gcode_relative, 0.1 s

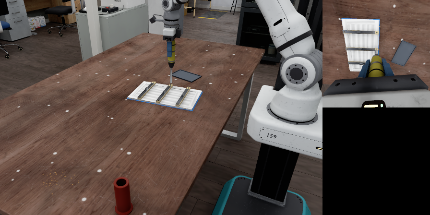R -119 -557 183, 0 -1 -100, -97 -22 0, 34. Base. Camera 983 -33 603, -76 -40 -51, -46 89 0

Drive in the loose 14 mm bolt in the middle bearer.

G91 G1 X0.0 Y-1.1 Z-1.6 A0.0 B0.0 C0.0 S0.1
